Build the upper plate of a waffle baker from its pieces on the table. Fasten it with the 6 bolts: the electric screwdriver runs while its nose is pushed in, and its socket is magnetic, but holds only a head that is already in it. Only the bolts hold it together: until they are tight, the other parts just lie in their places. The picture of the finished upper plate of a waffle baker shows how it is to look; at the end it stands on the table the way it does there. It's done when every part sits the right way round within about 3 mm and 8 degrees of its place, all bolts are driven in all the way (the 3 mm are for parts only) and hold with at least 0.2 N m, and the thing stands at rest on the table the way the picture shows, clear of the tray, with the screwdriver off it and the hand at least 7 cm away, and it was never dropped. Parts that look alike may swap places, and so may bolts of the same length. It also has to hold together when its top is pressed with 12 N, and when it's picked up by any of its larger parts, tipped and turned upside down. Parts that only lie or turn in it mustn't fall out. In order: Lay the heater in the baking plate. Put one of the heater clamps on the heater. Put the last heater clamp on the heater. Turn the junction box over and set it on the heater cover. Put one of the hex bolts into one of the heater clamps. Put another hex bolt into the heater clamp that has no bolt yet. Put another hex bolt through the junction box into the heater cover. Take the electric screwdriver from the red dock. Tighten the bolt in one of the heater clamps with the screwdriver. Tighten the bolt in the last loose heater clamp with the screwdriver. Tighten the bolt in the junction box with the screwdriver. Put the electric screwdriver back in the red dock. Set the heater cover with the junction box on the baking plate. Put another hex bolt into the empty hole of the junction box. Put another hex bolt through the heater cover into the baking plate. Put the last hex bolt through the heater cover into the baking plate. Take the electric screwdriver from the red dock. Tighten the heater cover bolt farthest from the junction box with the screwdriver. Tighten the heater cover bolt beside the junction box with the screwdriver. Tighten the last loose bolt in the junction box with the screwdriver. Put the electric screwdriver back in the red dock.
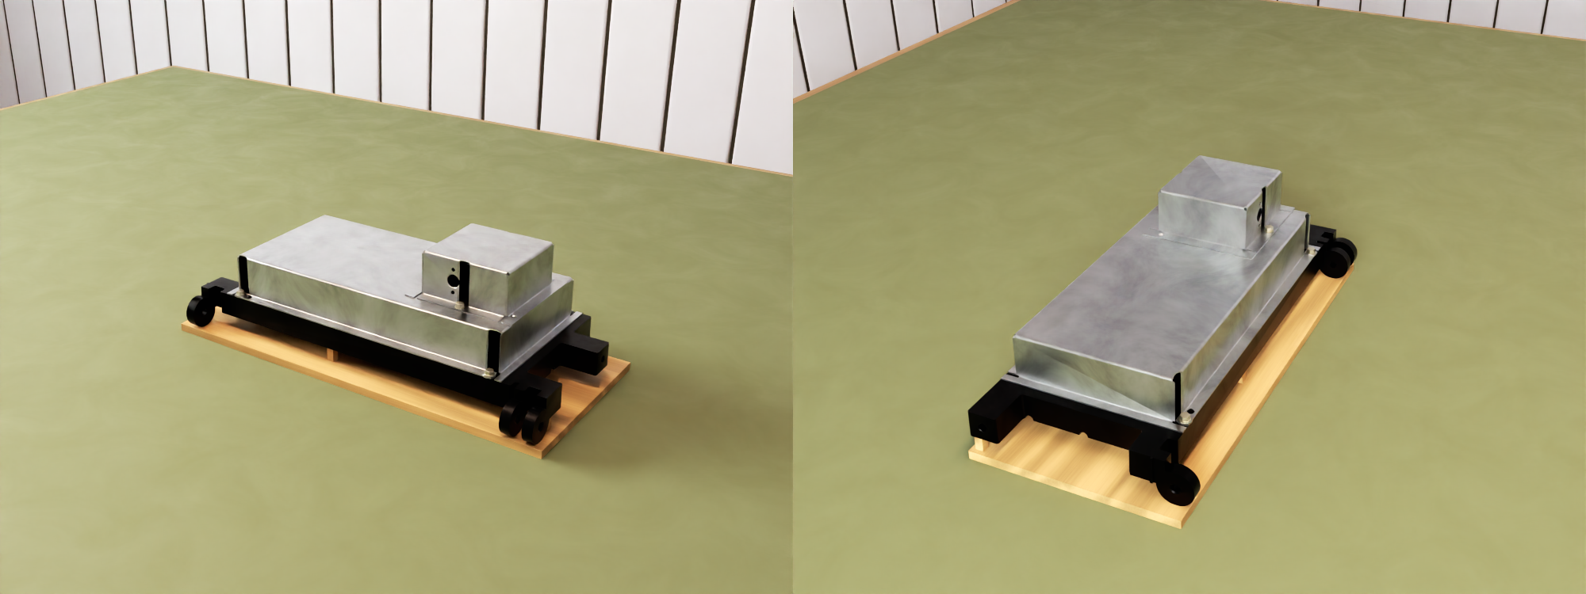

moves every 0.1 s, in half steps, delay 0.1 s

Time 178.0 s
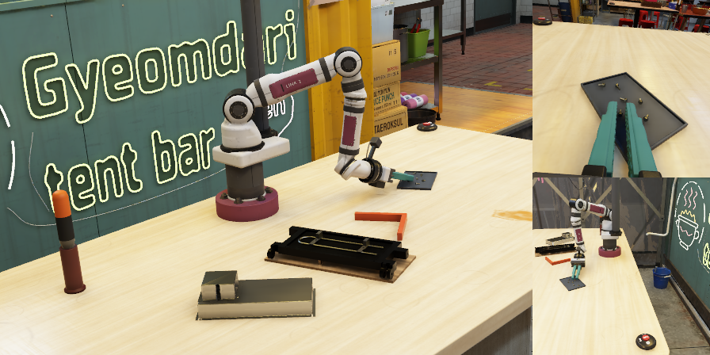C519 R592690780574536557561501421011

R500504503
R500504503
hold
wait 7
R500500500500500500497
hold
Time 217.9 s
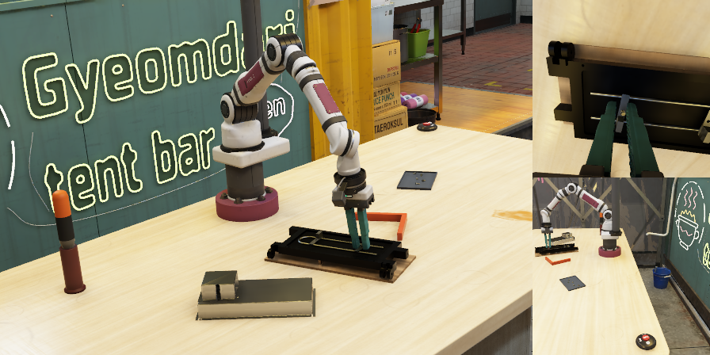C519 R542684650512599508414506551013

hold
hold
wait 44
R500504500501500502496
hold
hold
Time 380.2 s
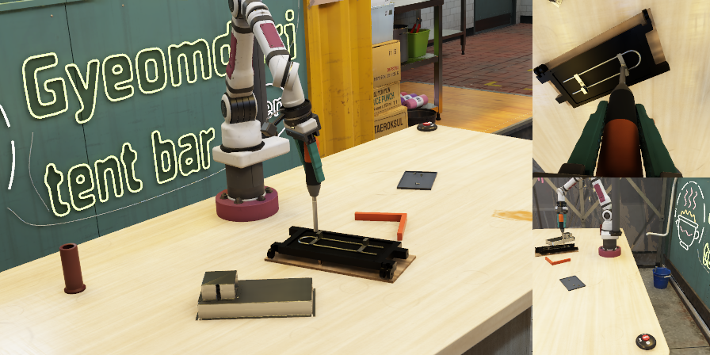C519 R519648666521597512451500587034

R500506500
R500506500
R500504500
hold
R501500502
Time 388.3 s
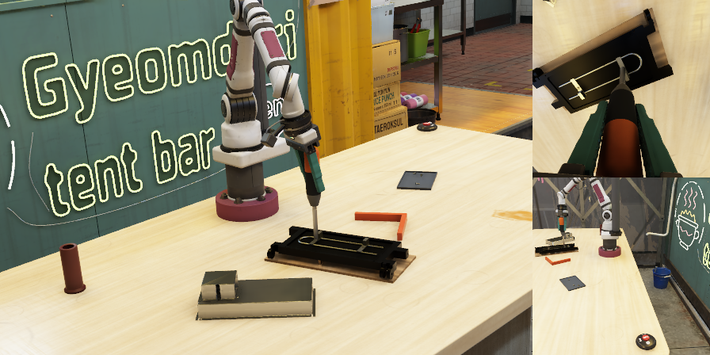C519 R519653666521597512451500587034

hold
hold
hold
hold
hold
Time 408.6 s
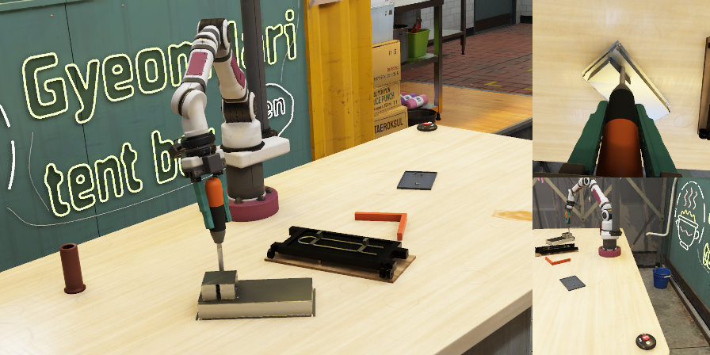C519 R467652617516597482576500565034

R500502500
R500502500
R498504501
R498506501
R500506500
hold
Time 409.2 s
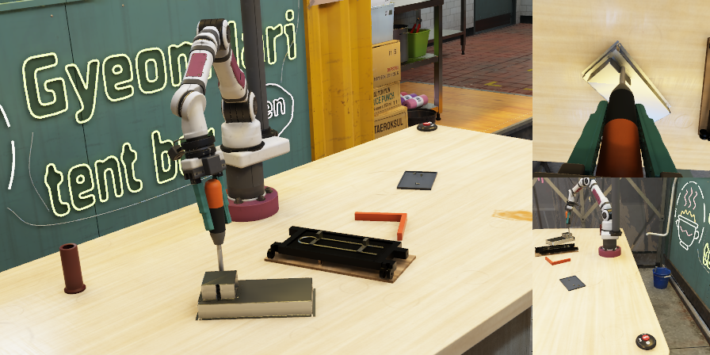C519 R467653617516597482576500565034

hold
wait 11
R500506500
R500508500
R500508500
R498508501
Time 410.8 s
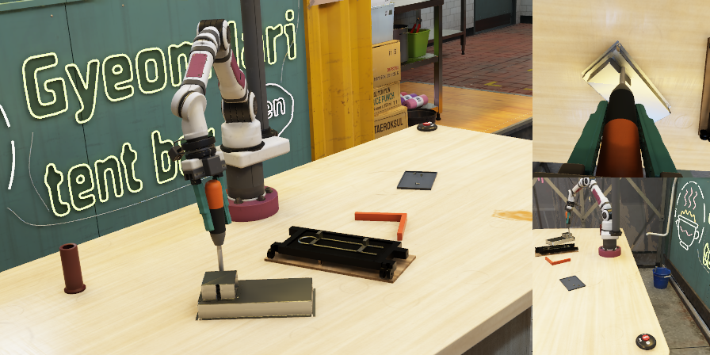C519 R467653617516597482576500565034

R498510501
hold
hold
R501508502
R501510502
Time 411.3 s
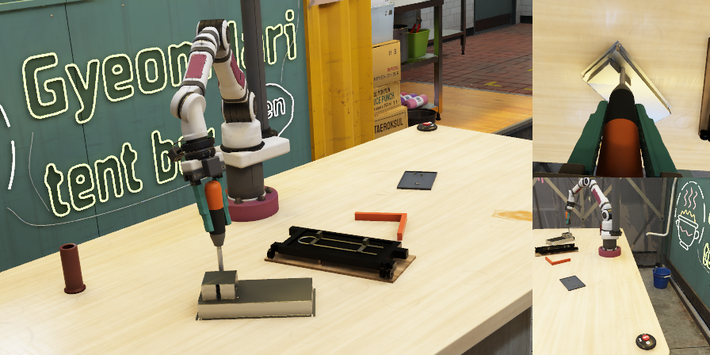C519 R467654617517597482576499565034

hold
hold
hold
R498510501
hold
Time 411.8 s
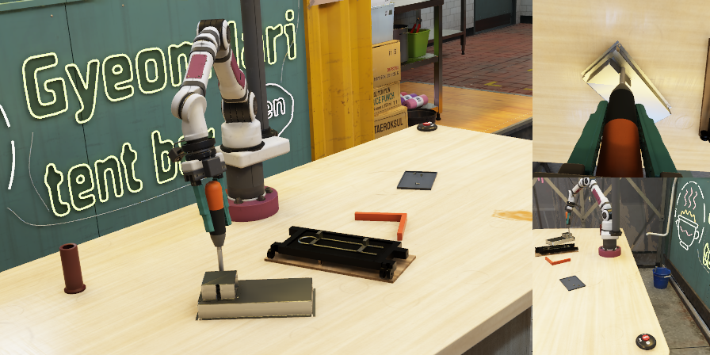C519 R467654617516597481576500565034

hold
hold
hold
hold
hold
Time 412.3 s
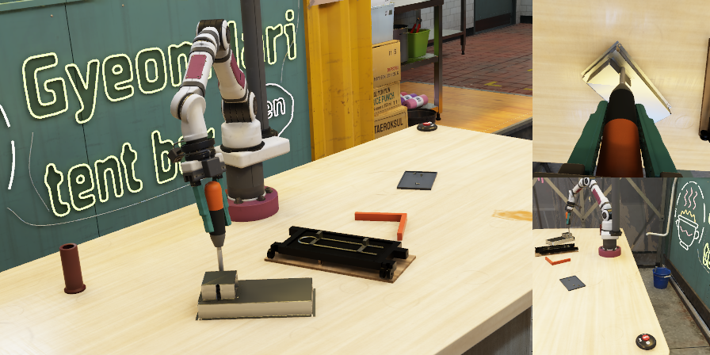C519 R467654617517597481576500565034

hold
hold
hold
hold
hold
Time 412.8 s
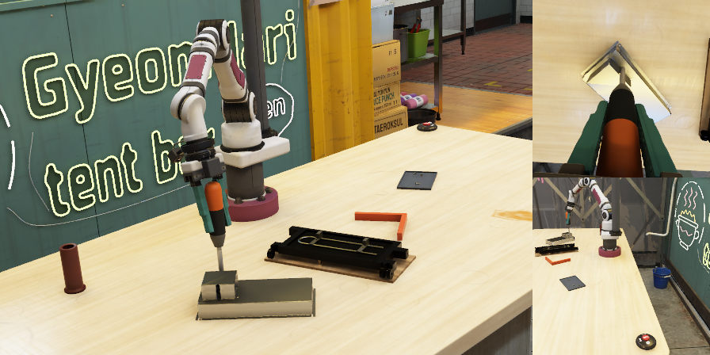C519 R467654617517597481576500565034

hold
hold
hold
hold
hold
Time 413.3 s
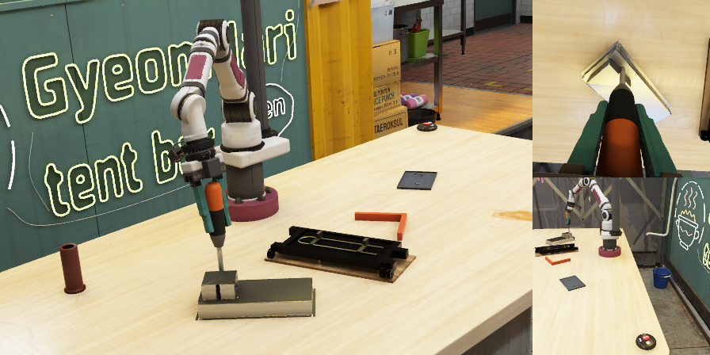C519 R467654617517597481576500565034

hold
hold
hold
hold
hold
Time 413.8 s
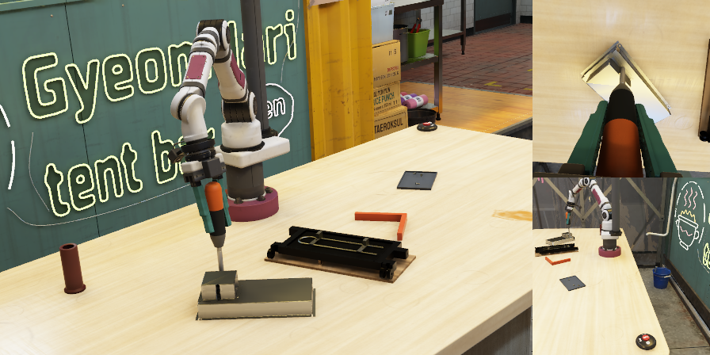C519 R467654617517597481575500566034

hold
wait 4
R500504500
R500500500
R504498502498500504500
R508498504498500507500
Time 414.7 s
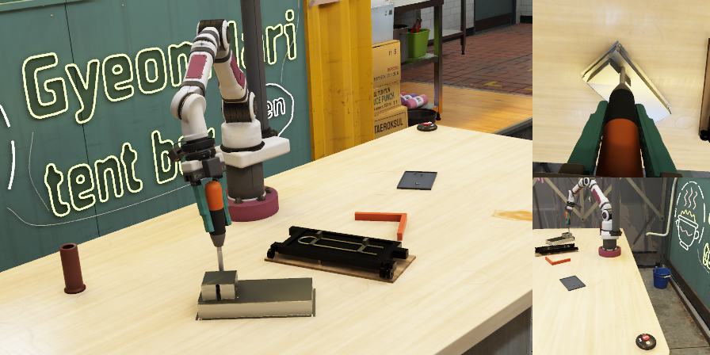C519 R467654617516597481576501565034

R512498505497500513500
R516498507494500515500
R519498508494500518500
R522498508494498518500
R522498508492498519500
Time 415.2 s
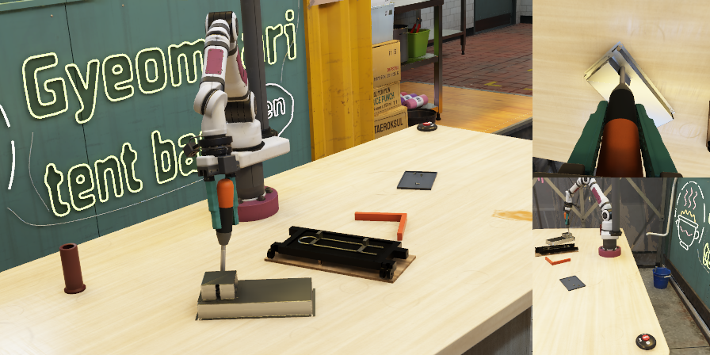C519 R471654619501597476575515565034

R520500509492500519500
R520502509494500518500
R520502509494500515500
R519502508493498514500
R518502506493500511500
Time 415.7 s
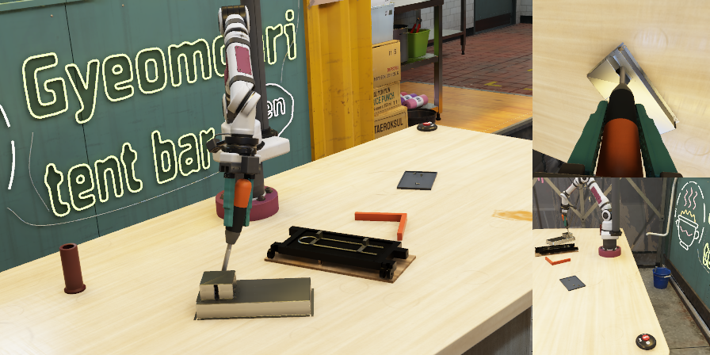C519 R476655621485594470571531564034

R513500503496500508500
R507500502
R501498502
hold
hold
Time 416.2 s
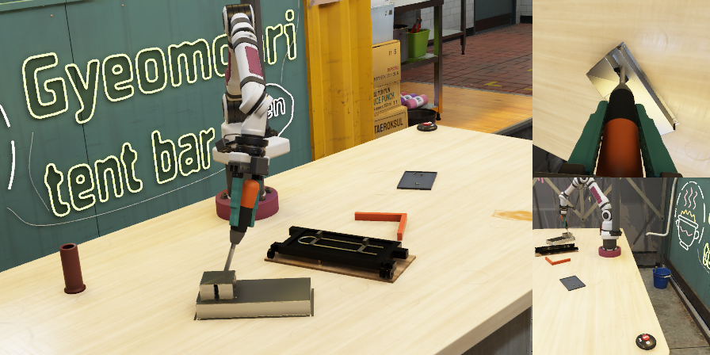C519 R478656621482593469569535563034

R500498500498500501500
hold
hold
hold
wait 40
R500494500
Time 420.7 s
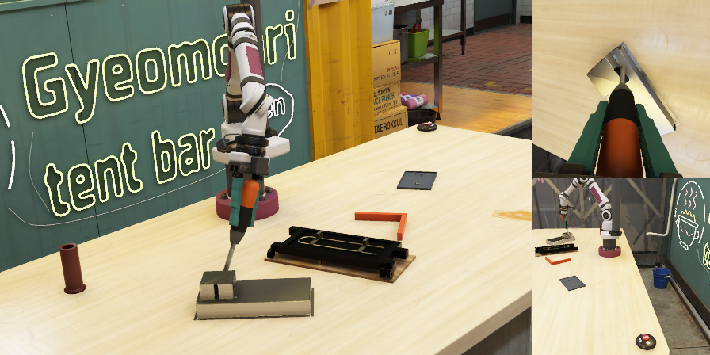C519 R478656621481593469569535563034

R507484505
R510470512500502500500
R504456515500510497500
R487448513502522496500
R450454515504536492500
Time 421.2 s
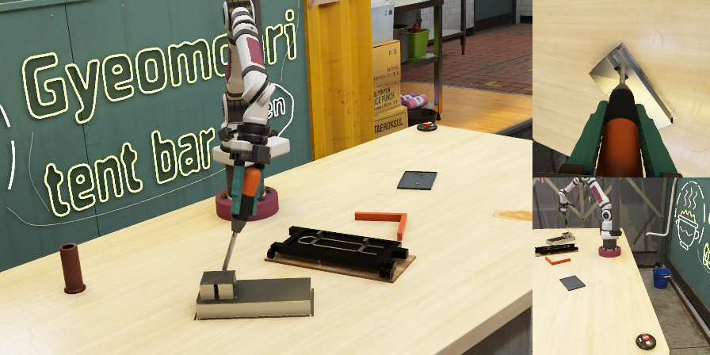C519 R478647624480593470574534558034

R415466516504548489500
R396476516501556489500
R393480515500558490500
R390480518500556490500
R392482519500556490500
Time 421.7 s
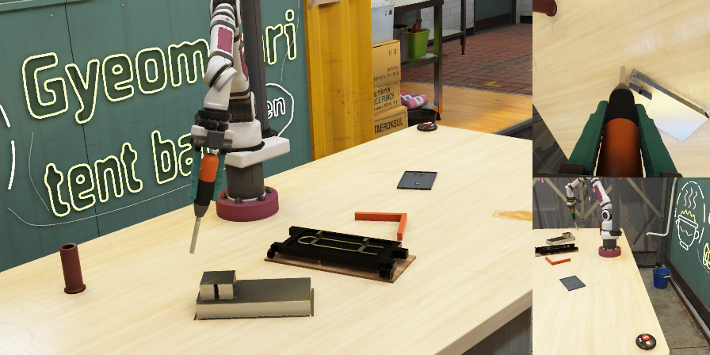C519 R453641628479596481595524518034

R390482518497556490500
R390482518495556491500
R389484516495556491500
R391482515494556492500
R392480511492556494500
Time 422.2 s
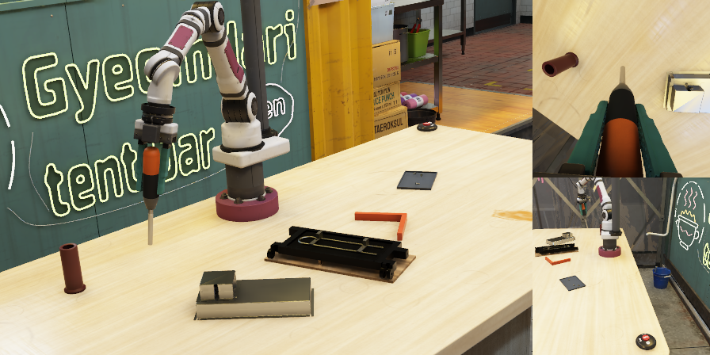C519 R425636632481597487594514469034

R395482511492556494500
R392484514492556494500
R393484515491554495500
R392484514489554496500
R395486514489554499500
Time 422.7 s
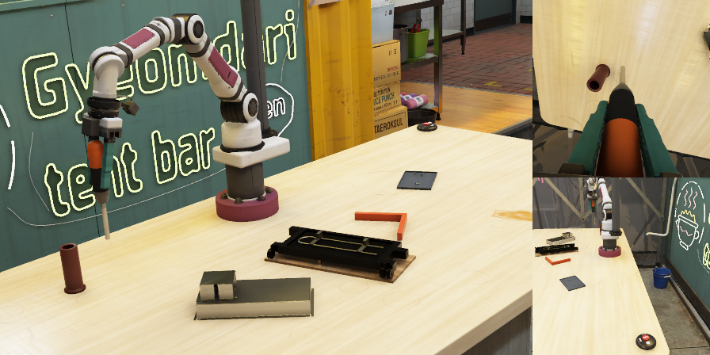C519 R398632636481598489568505427034

R403498515490548500500
R418510513493538501500
R447522508496524501500
R477530503
R496538498
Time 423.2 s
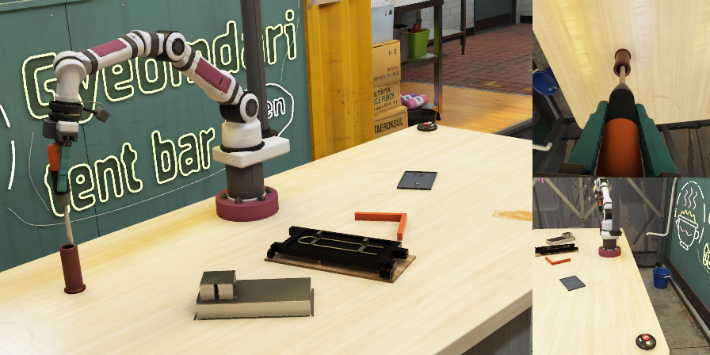C519 R381636639479597489545500411034

R500546497
R502552499
R501554502
R498554501
R498552501
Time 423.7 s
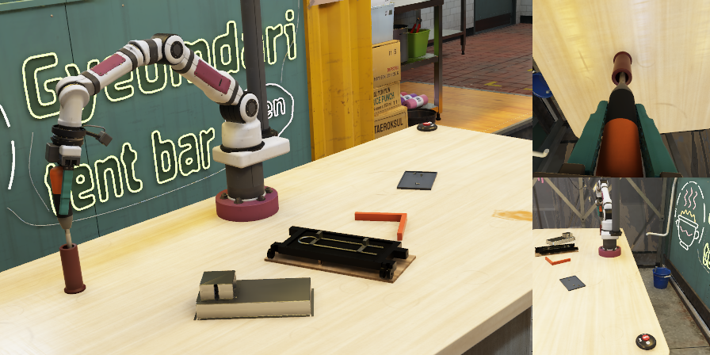C519 R381650638478597489545500411034

R498544501
R500534500
R500524500
R500518500
R500512500
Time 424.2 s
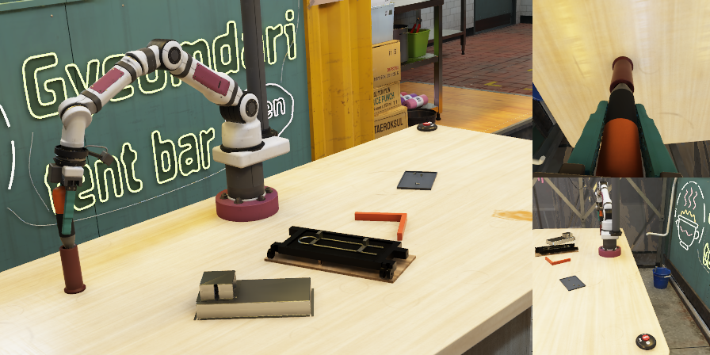C519 R380659638478597489545500411034

R500508500
hold
hold
R503500500
R503502500500500497528
hold
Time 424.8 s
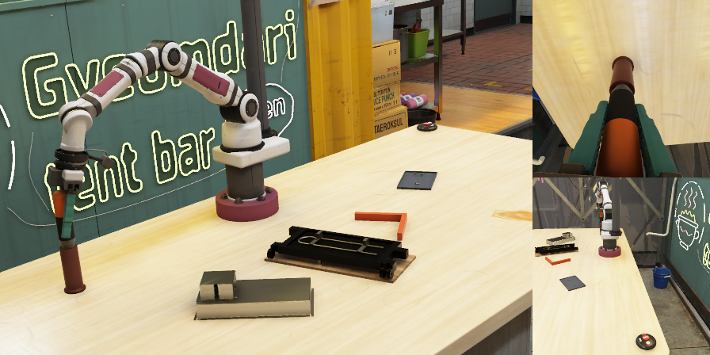C519 R380660638478597489546500411034

hold
R500500500500500500500
hold
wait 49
R504500502
R518500509
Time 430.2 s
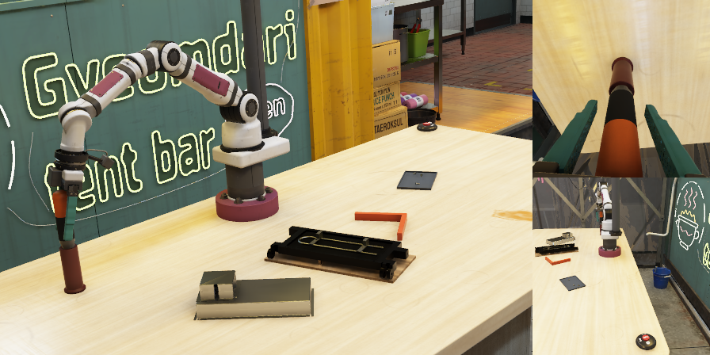C519 R380660638479597489545500411062

R534498516
R549498525
R557496528502498499500
R555482520504490499500
R554468502507482496500
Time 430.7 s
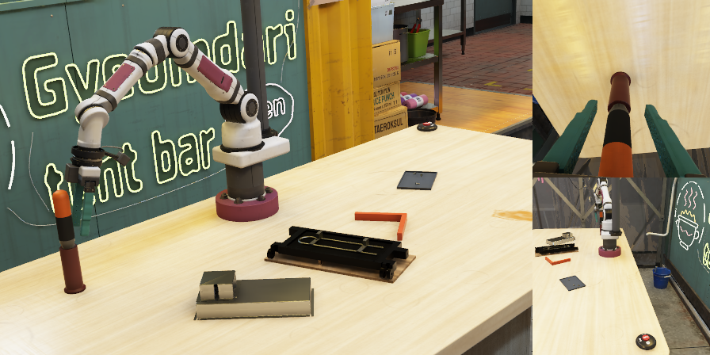C519 R391659643478597489547500412062

R567480484509472495500
R584502470512466495500
R592516463512464495500
R596518462511464494518
R598518461509462492500
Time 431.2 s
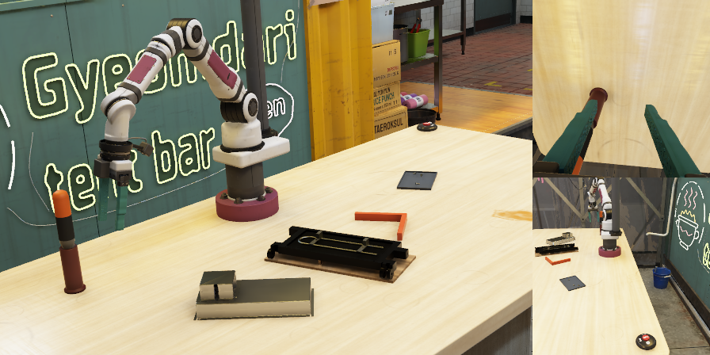C519 R411658637484598492569506427062

R598518461509462492500
R598518461509462492500
R599518460508462494500
R596518460506462492500
R595520461506462492500
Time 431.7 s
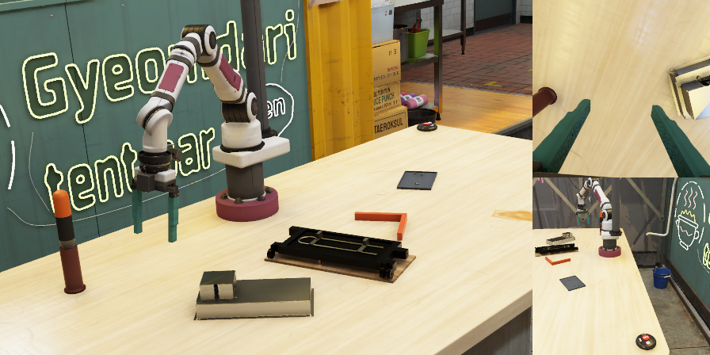C519 R436662627490599496589507455080

R596520462505462491500
R595520461505464491500
R589518463504466492500
R578520469504468492500
R555526478501480494500
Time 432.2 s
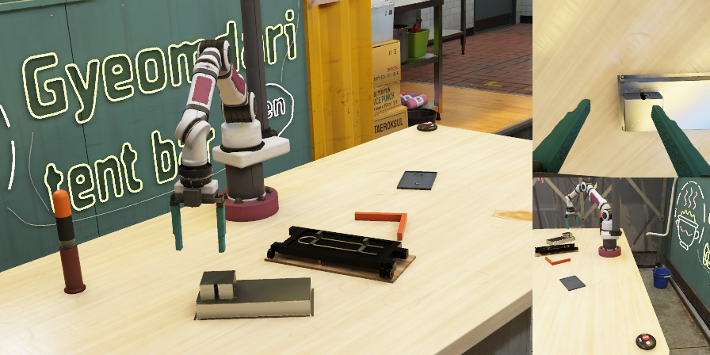C519 R460667617498600500599502486080

R529530484499490496500
R511526491
R503520497
R500512500
R500508500
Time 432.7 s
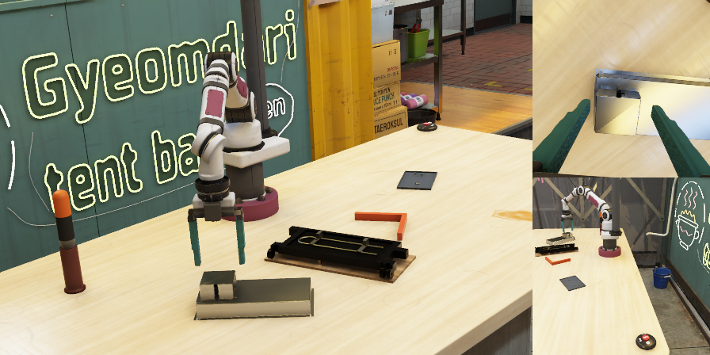C519 R466674615500600500600500493080

hold
hold
hold
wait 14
R499502496
R496508483
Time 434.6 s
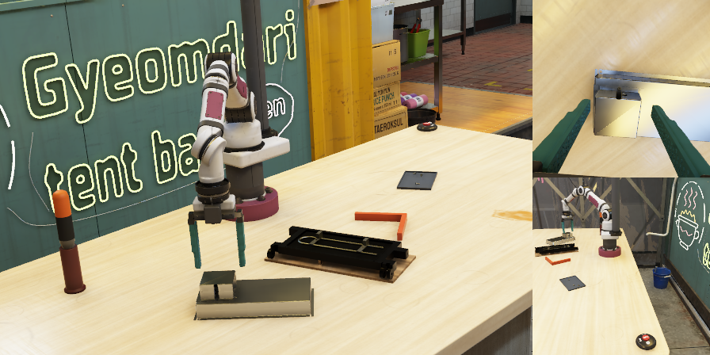C519 R466674615500600500600500493080

R494514471
R494522471
R496528480
R497526490
R498522494
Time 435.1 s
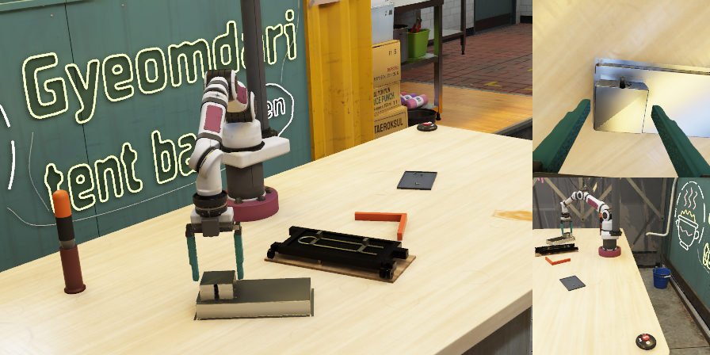C519 R464680609500600500600500493080

R499516498
R499512498
R499508498
R499506498
R500504500
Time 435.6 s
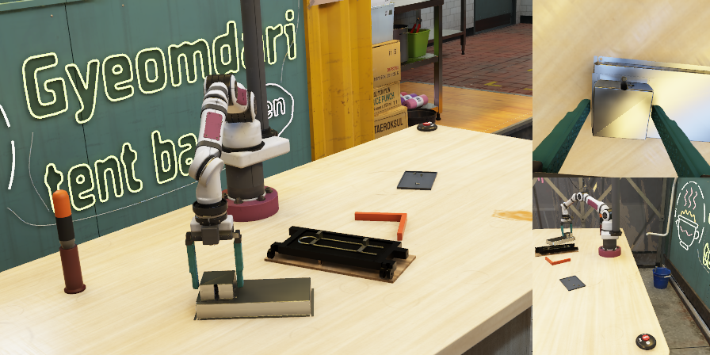C519 R464683609500600500600500493080

R498504501
hold
R500500500
R500500500500500500460
R500500500500500500460
R500500500500500500460
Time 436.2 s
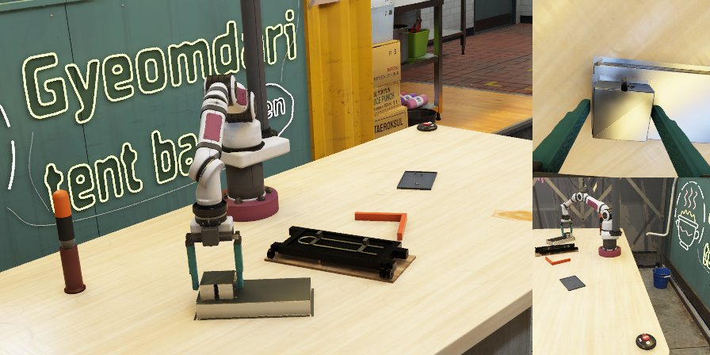C519 R464684609500600500600500493078

R500500500500500500460
R500500500500500500490
R500500500500500500490
R500500500500500500490
hold
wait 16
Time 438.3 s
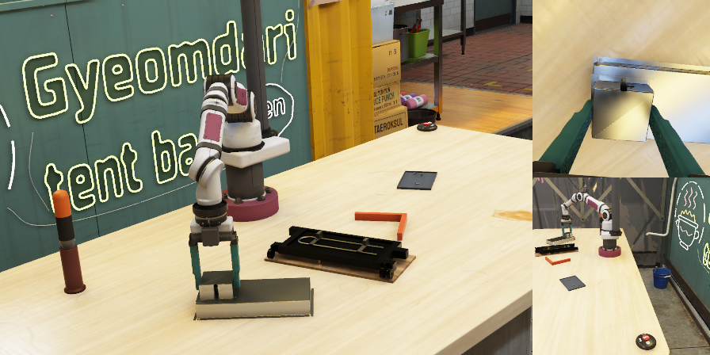C519 R464684609500600500600500493066

hold
hold
hold
hold
R500490500500498500500
R499474498500494500500
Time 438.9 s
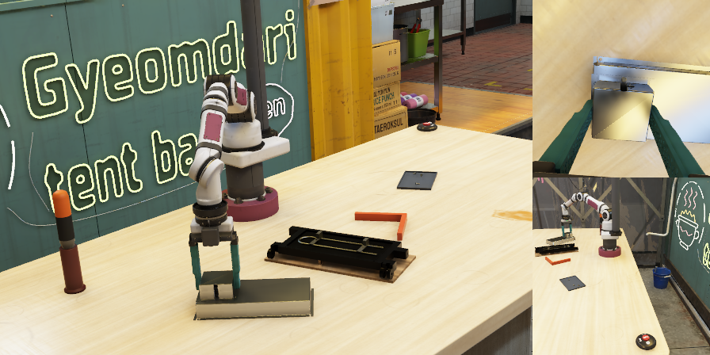C519 R464683609500600500600500493066

R507452502500478500500
R522434511500454500500
R545434523500438500500
R565446535500430497500
R578460542500426497500
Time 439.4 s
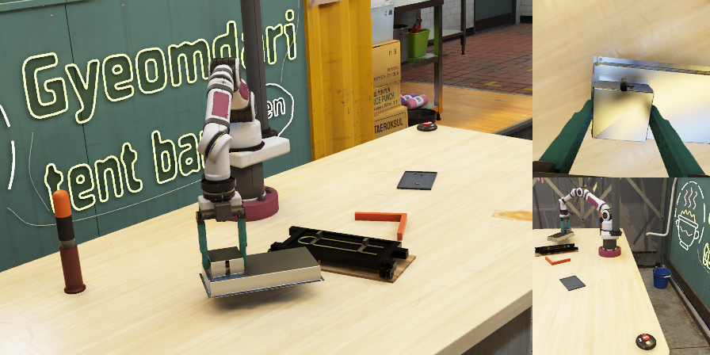C519 R472670613499600500593501536066

R584468542502426499500
R587472542502426499500
R588474544503426497500
R587478545503426497500
R587482545503424497500
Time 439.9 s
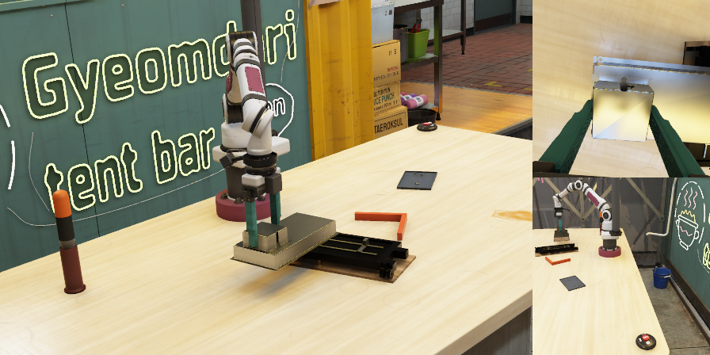C519 R494663624498600499549501587066

R589484546502424496500
R592484546502426496500
R592488549503426497500
R589494548504424499500
R588498547502424499500
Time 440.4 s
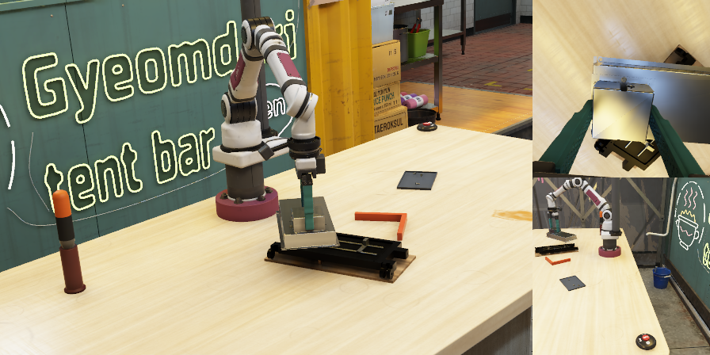C519 R517660636499600499482500598066

R588502547502426499500
R589504546503426497500
R590506543504426499500
R584514539503432500500
R573526535502440499500
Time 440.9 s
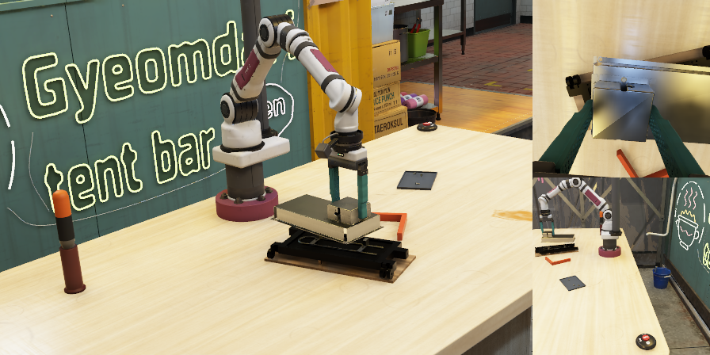C519 R540662647499600499425500566066

R551536528502458499500
R527540517
R509536508
R503526503
R500514500
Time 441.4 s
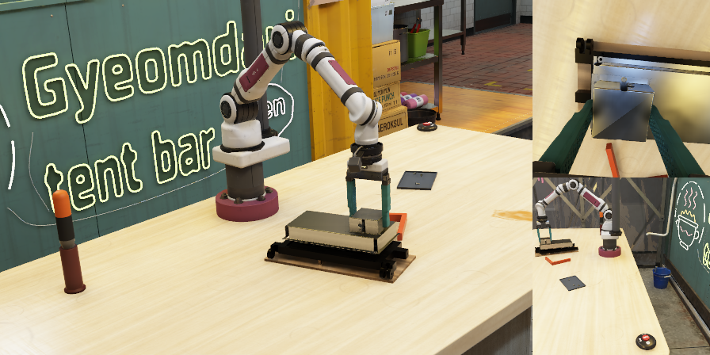C519 R547672651500600500414501551066

R500508500
hold
hold
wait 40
R500500500
R497502497
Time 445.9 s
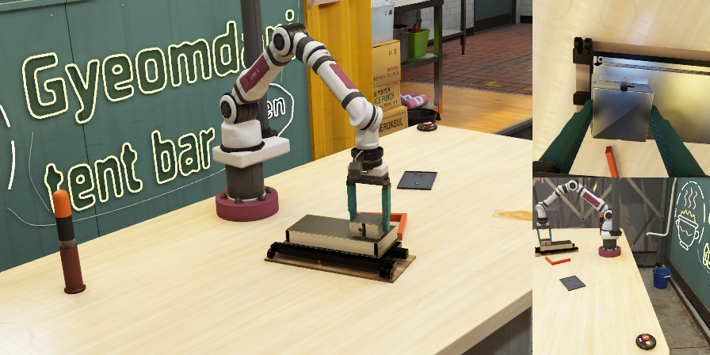C519 R547673651500600500414500551066

R494502492
R494502492
R496502495501498502500
R497504497
R499504498
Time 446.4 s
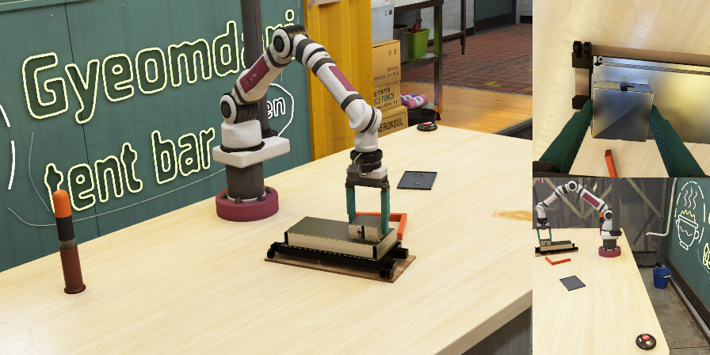C519 R546674649500600500414500550066

R500502500
hold
R500502500
hold
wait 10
R500502500500500500514
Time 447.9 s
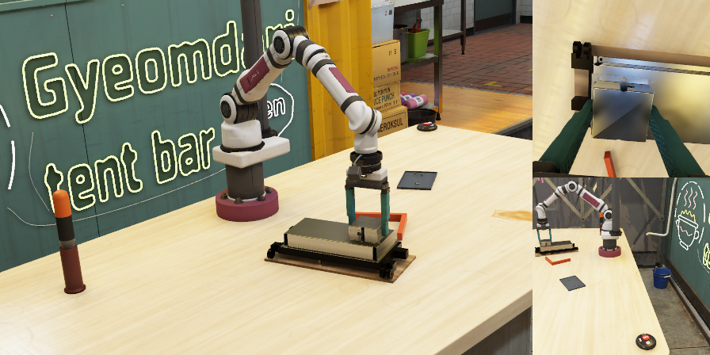C519 R546675649500600500414500550066

R500502500500500500513
hold
hold
hold
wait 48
R500488500
